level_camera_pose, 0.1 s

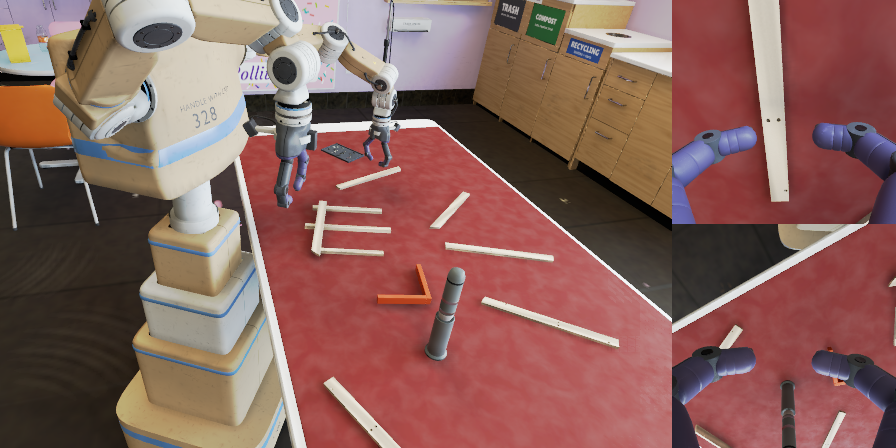R -54 419 707, 0 100 0, 25 0 97, 38, tips 0 -27 130, 0 27 130. L 183 693 1433, -1 100 0, 59 0 -81, 38, tips 0 28 130, 0 -27 130. Base. Camera 758, 3 56 83, 100 -6 0
R487605427500600500525500597038t500500500i500500500 L546673608499600500559500419038t500500500i500500500 B500500500

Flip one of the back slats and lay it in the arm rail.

L546674609500600501559500419038
